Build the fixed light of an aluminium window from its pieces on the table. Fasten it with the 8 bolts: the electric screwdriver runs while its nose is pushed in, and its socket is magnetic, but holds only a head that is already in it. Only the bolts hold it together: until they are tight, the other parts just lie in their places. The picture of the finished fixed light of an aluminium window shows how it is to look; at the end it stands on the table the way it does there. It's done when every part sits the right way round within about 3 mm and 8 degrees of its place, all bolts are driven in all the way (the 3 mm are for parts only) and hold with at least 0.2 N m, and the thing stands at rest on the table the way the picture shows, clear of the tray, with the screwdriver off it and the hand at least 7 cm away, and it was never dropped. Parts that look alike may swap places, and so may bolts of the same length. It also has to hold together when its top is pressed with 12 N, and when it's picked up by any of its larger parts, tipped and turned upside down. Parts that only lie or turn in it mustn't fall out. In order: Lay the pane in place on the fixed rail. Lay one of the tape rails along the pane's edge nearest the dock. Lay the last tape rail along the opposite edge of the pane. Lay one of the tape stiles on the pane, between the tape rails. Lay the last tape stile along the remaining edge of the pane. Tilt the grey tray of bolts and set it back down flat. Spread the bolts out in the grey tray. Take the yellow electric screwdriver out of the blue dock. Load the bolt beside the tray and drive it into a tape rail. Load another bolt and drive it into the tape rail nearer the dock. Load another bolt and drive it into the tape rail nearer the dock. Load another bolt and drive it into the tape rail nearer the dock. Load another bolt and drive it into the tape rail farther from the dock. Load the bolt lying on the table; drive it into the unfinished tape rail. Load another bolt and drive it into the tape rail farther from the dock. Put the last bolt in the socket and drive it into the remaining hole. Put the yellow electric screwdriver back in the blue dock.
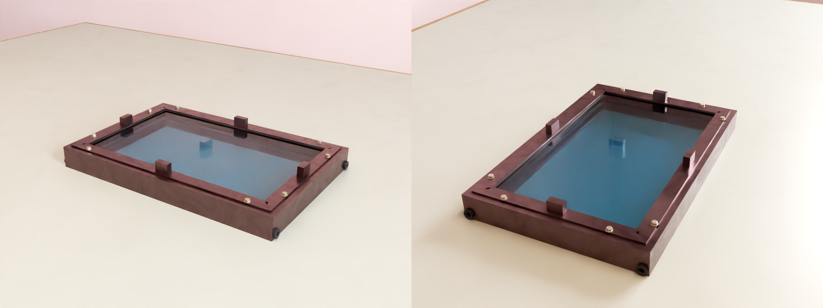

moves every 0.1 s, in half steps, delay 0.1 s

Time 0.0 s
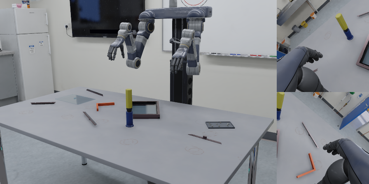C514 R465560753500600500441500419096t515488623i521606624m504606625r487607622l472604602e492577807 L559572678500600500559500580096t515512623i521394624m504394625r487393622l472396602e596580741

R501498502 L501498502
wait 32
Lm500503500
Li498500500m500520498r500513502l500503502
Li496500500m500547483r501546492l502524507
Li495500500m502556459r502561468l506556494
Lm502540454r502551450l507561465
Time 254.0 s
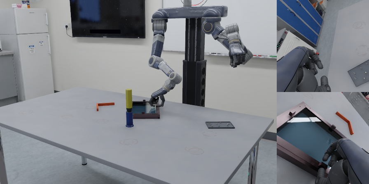C514 R530641712494600501400494506008t517530607i518563608m507543574r490540566l478539560e534574782 L635565648500600500502500600009t517470607i518436607m506456574r490460566l478461559e675558725

R500486503
R498472501
R495460494
R490450485
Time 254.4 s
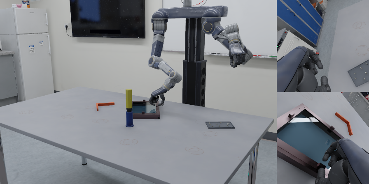C514 R530638712494600501400494506008t517530607i518563608m507543574r490540566l479539560e533574783 L635565648500600500502500600009t517470607i518436607m506456574r490460566l478461559e675558725

R489452483
R491464486
R495478494
hold
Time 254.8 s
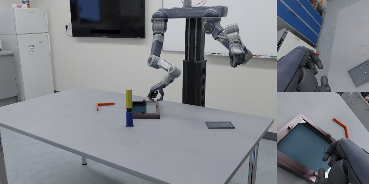C514 R528628708494600501400494506008t517530607i518563608m507543574r490540566l479539560e532573780 L635565648500600500502500600009t517470607i518436607m506456574r490460566l478461559e675558725

hold
R500500503
hold
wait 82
R500492503
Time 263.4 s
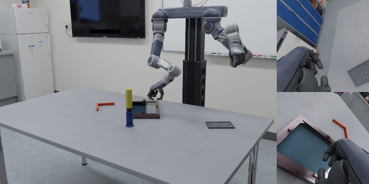C514 R528628708494600501400494506008t517530607i518563608m507543574r490540566l479539560e532573780 L635565648500600500502500600009t517470607i518436607m506456574r490460566l478461559e675558725

R500480503
R497464505
R494444508
R478440521499496498500e474506516
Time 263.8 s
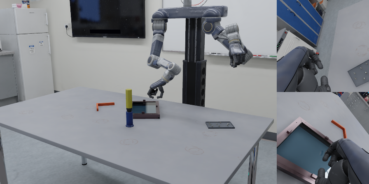C514 R527623708494600501400494506008t517530607i518563608m507543574r490540566l479539560e531573780 L635565648500600500502500600009t517470607i518436607m506456574r490460566l478461559e675558725

R453450547500494497500
R434462568502492499500
R425466573500492500500
R426468570500492500500
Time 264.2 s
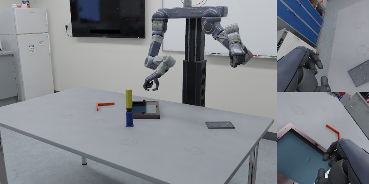C514 R519612717495600500400495502008t517530607i518563608m507543574r490540566l479539560e525577790 L635565648500600500502500600009t517470607i518436607m506456574r490460566l478461559e675558724

R428468570502490499500
R427468572502490499500
R426468570500492500500
R424466568500492500500
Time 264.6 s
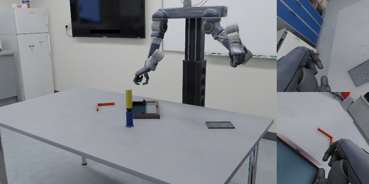C514 R502605732497600500400497494008t517530607i518563608m507543574r490540566l479539560e525582807 L635565648500600500502500600009t517470607i518436607m506456574r490460566l478461559e675558725

R423464567500492500500
R421464568500492500500e515506534
R426464570502492499500
R427464572502490499500
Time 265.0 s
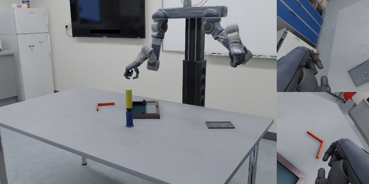C514 R486598746497600500401497488008t517530607i518563608m507543574r490540566l479539560e531584817 L635565648500600500502500600009t517470607i518436607m506456574r490460566l478461559e675558724

R426462570500490500500
R427462572500492500500
R428464570502492499500
R428466570502492499500
